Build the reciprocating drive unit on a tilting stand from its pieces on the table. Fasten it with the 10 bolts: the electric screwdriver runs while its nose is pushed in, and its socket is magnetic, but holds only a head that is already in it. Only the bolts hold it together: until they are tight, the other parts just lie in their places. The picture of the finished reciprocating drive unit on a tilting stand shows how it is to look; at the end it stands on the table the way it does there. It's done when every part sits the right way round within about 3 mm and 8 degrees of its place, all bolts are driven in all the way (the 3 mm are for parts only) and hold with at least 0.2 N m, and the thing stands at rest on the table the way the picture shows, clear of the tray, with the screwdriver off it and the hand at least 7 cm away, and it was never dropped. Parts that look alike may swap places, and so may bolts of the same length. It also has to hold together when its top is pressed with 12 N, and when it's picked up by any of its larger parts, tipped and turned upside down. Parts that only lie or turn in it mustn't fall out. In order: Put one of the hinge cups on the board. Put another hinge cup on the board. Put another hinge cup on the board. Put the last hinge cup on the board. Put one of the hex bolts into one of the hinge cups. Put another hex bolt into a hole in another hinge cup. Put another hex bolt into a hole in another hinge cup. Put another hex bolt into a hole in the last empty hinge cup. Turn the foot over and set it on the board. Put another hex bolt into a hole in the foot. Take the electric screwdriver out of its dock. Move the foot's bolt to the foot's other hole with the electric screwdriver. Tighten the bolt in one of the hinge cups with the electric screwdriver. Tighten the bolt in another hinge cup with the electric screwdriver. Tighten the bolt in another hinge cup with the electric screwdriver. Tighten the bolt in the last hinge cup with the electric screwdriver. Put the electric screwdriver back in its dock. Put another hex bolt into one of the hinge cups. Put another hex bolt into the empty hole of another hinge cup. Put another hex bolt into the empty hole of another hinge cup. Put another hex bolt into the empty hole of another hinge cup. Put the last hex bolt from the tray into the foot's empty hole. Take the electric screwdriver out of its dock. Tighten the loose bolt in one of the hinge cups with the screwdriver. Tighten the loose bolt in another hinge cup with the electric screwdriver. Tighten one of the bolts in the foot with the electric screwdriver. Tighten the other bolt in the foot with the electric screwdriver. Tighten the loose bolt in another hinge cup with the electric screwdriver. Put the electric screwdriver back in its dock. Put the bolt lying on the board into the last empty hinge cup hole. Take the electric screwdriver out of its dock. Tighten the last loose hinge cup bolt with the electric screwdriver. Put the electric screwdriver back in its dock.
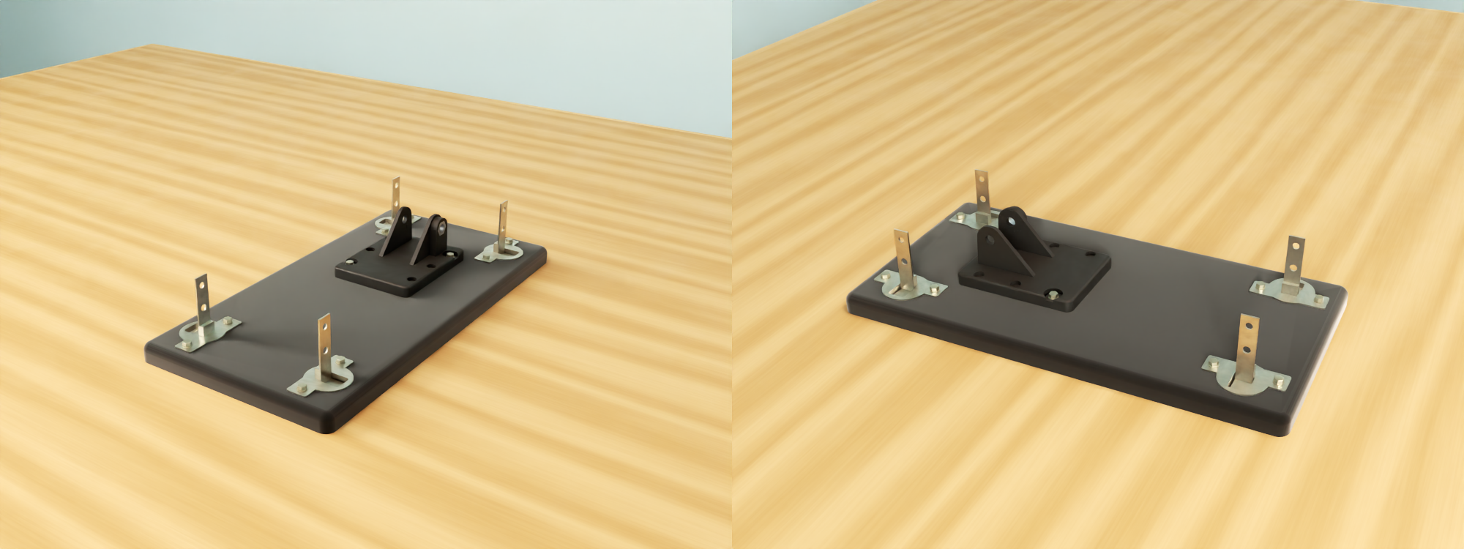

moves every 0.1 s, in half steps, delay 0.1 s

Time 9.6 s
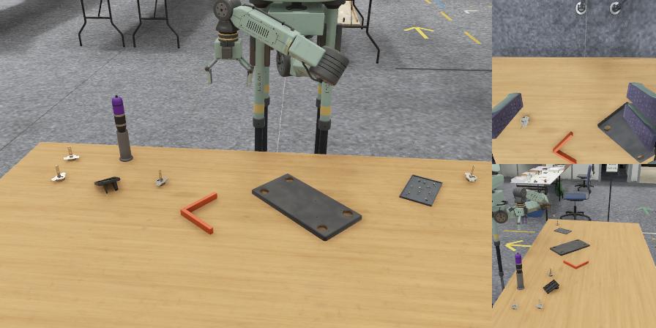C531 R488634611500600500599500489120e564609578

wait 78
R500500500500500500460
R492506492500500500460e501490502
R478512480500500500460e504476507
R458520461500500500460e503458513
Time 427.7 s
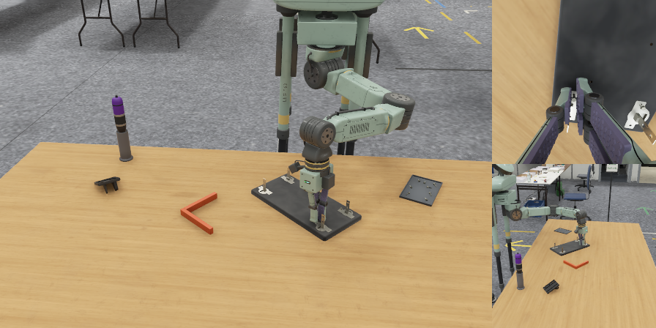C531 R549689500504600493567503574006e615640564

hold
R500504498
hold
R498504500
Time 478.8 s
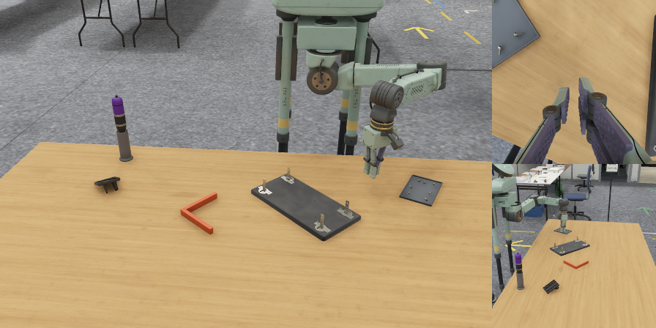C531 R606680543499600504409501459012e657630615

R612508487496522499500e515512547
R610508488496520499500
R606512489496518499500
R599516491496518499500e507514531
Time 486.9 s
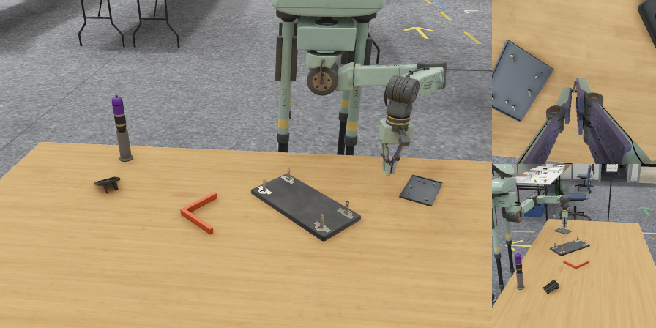C531 R600673539500600500400500501006e655627609

R395490493500512502500e467484434
R393496492500514502500
R390502496500514502500e458490430
R386506501500514500500
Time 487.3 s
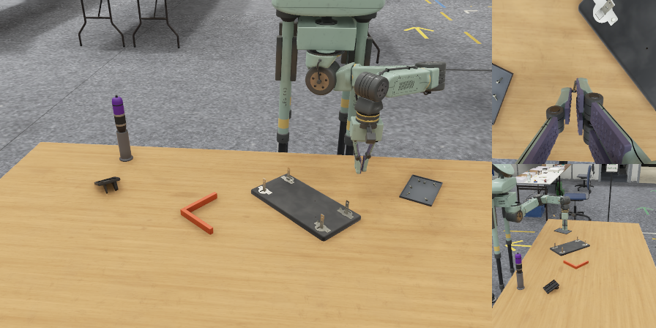C531 R578672538500600500401500511006e647625594

R388502501500512500500e445488429
R387500499500514502500
R389500497500514502500e435490430
R390500496500514502500
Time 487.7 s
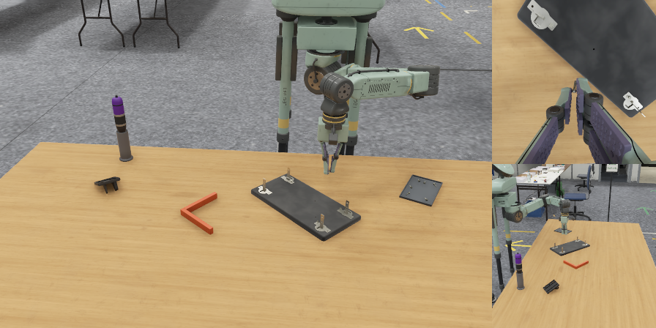C531 R557672538500600500402500519006e634623579

R390502496500514502500e423490436
R389504497500514502500
R392500496500512500500
R392498494500514500500e411494451
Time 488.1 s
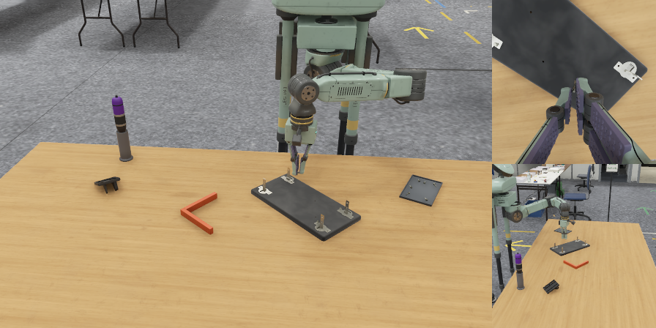C531 R532673537500600501405500530006e617622567

R394502495498514501500
R393510498498514501500e411500462
R394520503500512502500
R394528503500514502500e407510469
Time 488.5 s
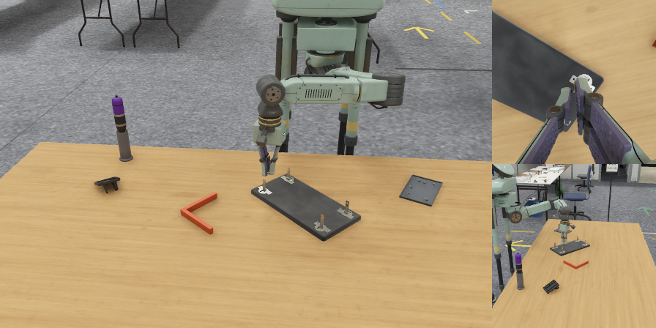C531 R510674537500600500408500539006e598621558

R391532500500514502500
R391530498498514501500
R396530497498512501500e401514486
R400528496498512501500
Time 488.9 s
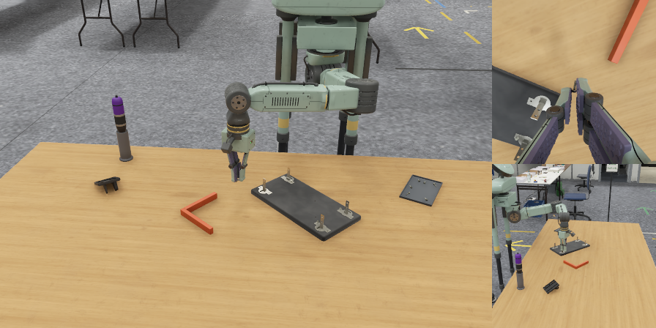C531 R488681537500600500412500547006e577625554

R419528494500510500500
R443532496500508502500
R472528497
R492522498
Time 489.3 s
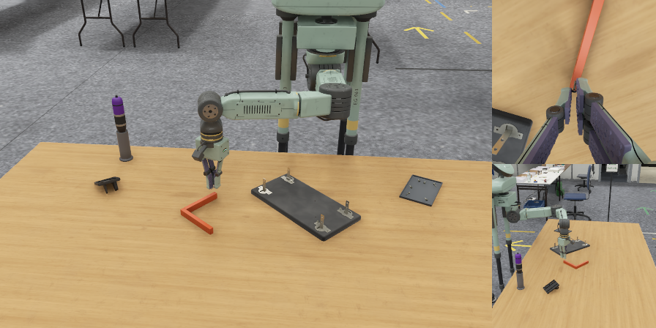C531 R475687537500600500415500552006e564629554

R500512498
hold
hold
hold
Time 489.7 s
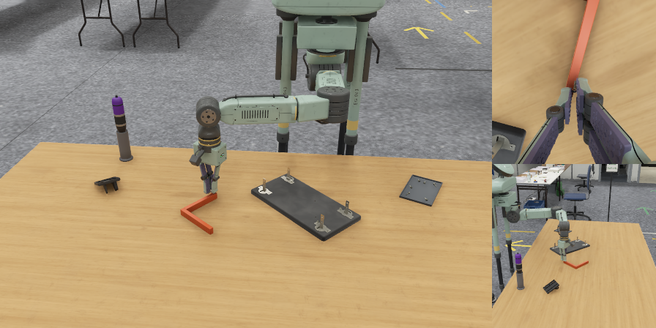C531 R475688537499600500415499552006e564630554

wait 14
R500502500
R500506498
R500508498
hold
R500504500
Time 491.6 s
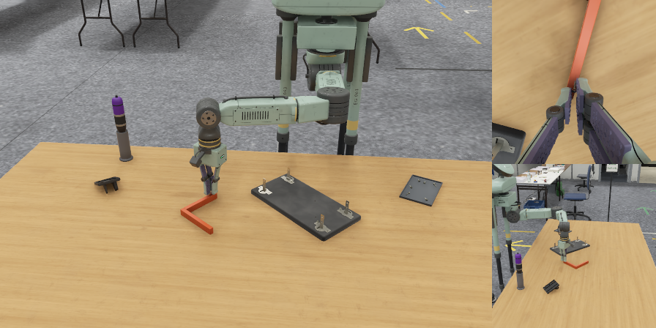C531 R475689536499600500415499552006e564630554

Re498492501
hold
hold
hold
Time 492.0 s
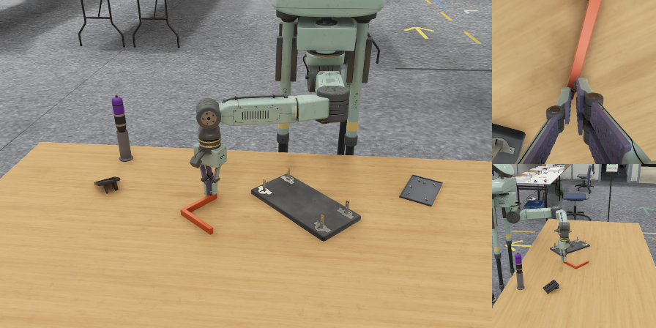C531 R475689536499600500415499552006e564629554

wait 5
R500502502500500500514
R500502502500500500506
hold
R500500498
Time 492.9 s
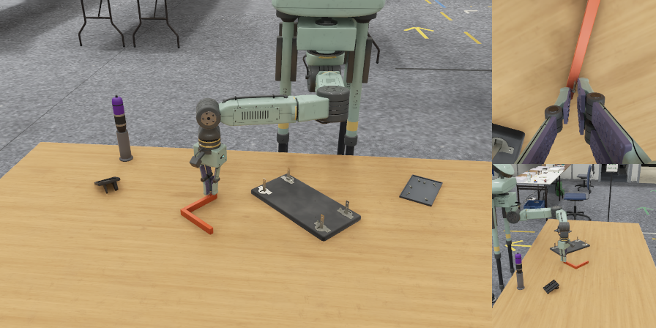C531 R475689537499600500415499552012e564629554

hold
R500496500
R500488502
R500476500498502500500
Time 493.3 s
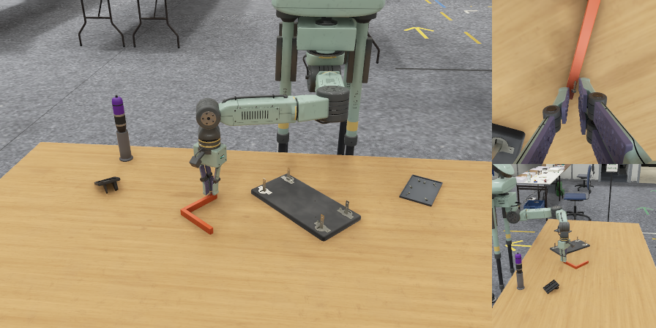C531 R475689537500600500415500552012e564629554

R502470500493502504504
R502474500482502514500
R503484503470504523500
R507496506457506533497
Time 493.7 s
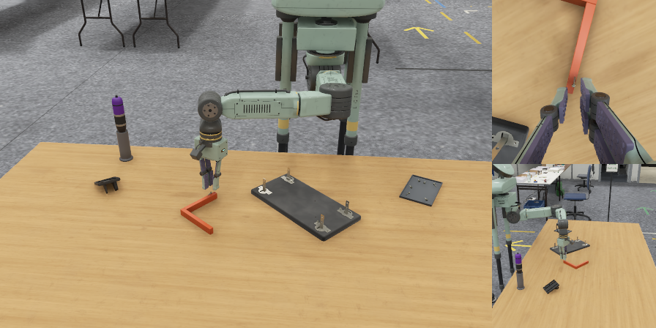C531 R476684537493599492416499554016e571626554

R508504508449506539500e595496507
R508508508447506540500
R508506510447508540500
R508506510445508540500
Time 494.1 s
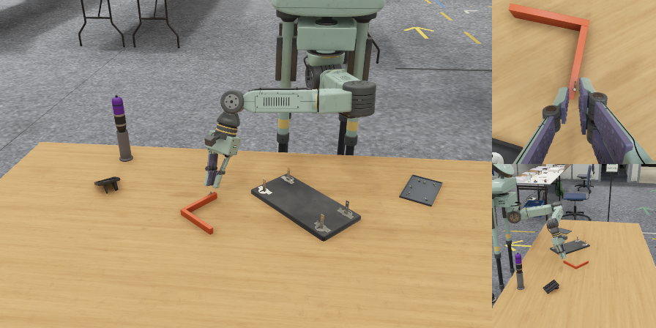C531 R477685538467585459419497558013e589627555

R508504508445506538500
R508504510445504538500
R508504508446504536500
R507506506451504533500
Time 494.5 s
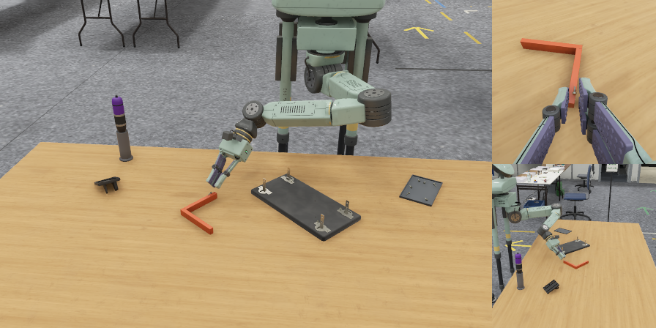C531 R479685540446552434422498562013e599640557

R504510501461502525500
R499518496475500517500
R496520491488498507500
R494516490
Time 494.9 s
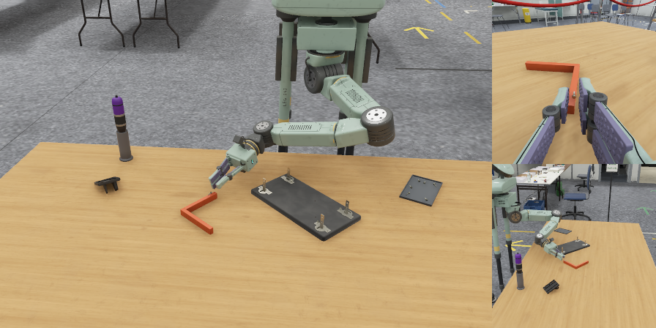C531 R479689541438526426423500564013e601652559

hold
hold
hold
hold
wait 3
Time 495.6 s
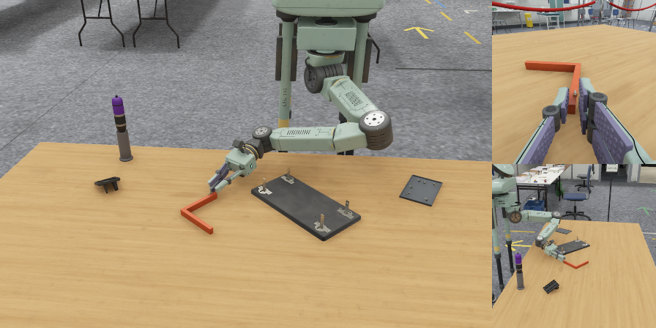C531 R479689540439526425423500563013e600653558

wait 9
R498502500
R497504497500502500500
R495504495
R494504492500502500500
R492504492500502500500
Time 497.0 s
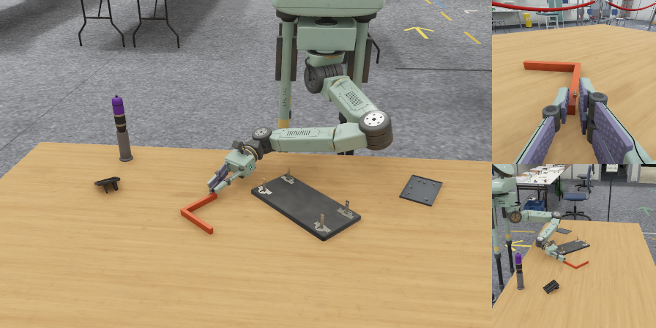C531 R477690539438526426424500564013e600653558

R492504492500502500500
R495502495
R499502498
hold
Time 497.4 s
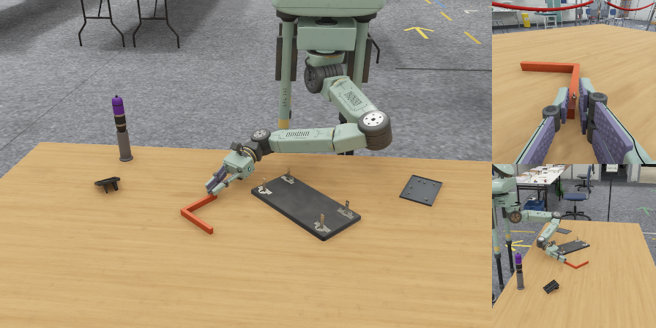C531 R477691538437526427424500565012e599653558

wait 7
R500504500500500500487
hold
hold
R498502501
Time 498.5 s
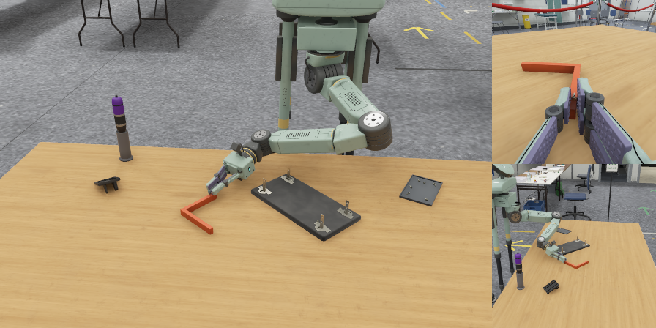C531 R477691538437525426424500565006e600653558

hold
hold
hold
hold
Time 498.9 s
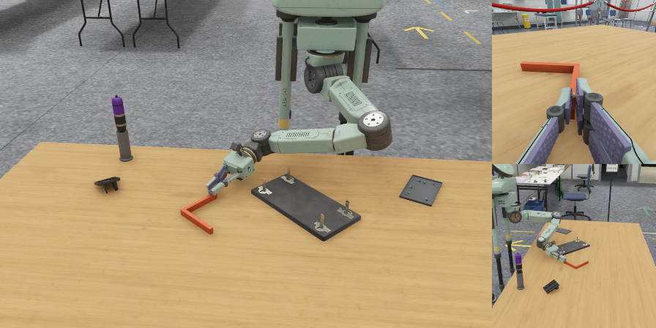C531 R477691538437525426424500565005e599653558

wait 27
R500500500
R500498500
R500488502
R501472502500500498500
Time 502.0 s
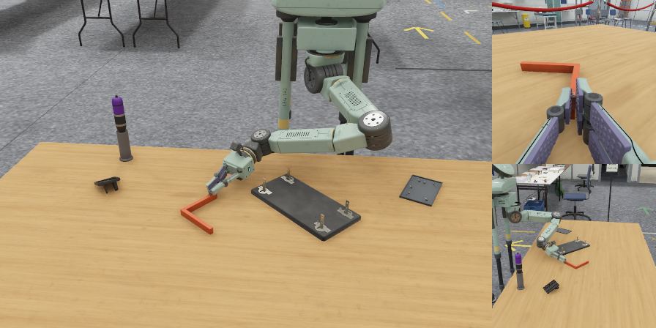C531 R477689538437526427424500565005e599653558

R506462499507500496500
R509456496515502489500
R513460497523502481500
R518464500531504475500
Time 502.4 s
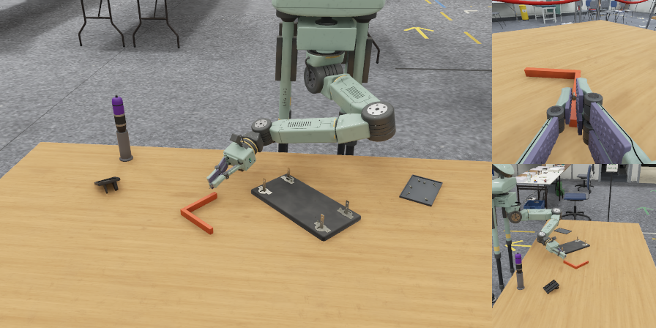C531 R478682537439537430425500566005e601640558

R524468502538502472500
R525470500542500473500
R522474501546494478500
R523474499553484486500
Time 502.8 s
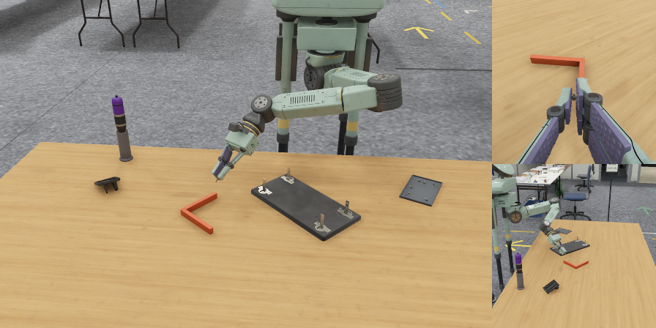C531 R484675538450568446423493563005e603619561

R525474500558474490500
R526476502558468492500
R528482503556464489500
R530488503555462487500
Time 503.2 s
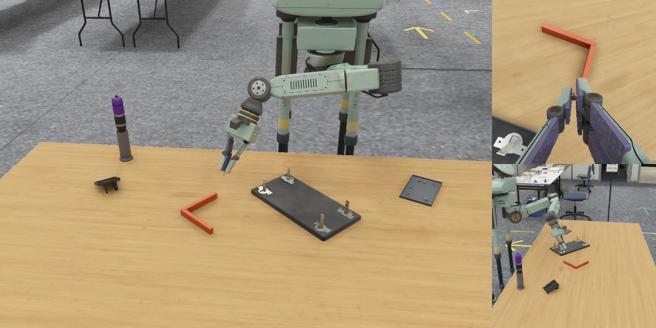C531 R489670538465588468410478538005e601612562

R534496502554460482500
R539502501550458479500
R544504498547456477500e469492492
R543504500543454476500
